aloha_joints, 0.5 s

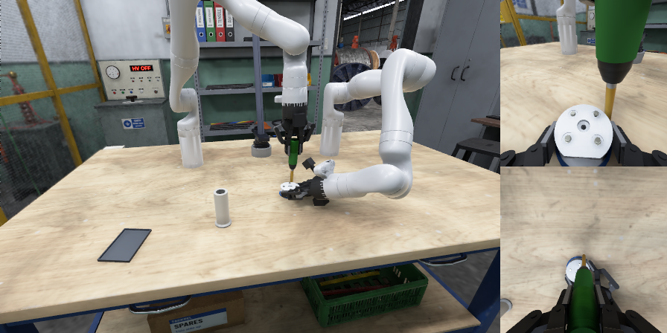R joints 19 39 -46 93 31 60 106, 381 31 162, 1 3 -100, 0 100 3, 29. L joints 4 76 -20 69 -28 83 143, 405 25 18, -74 -53 -42, -58 81 0, 65. Camera 1072 -216 415, -91 13 -40, 16 99 -2
[0.070, 1.332, -0.351, 1.210, -0.482, 1.446, 2.493, 0.76, 0.338, 0.681, -0.806, 1.616, 0.533, 1.046, 1.847, 0.34]

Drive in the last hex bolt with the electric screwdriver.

[0.069, 1.332, -0.349, 1.211, -0.482, 1.444, 2.492, 0.70, 0.361, 0.695, -0.789, 1.613, 0.544, 1.067, 1.835, 0.00]
